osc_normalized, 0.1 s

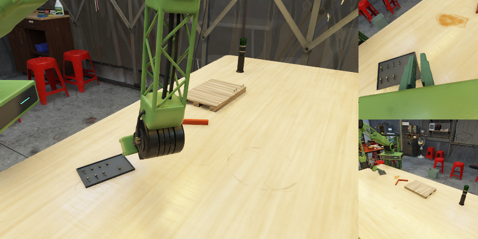R 537 43 64, -43 72 -55, 86 51 0, 12. Base. Camera 695 -650 506, -2 89 -45, 100 3 0

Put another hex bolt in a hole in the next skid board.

[0.000, 0.000, 0.000, 0.000, 0.000, 0.000, 0.77, -0.049, -0.077, -0.031]
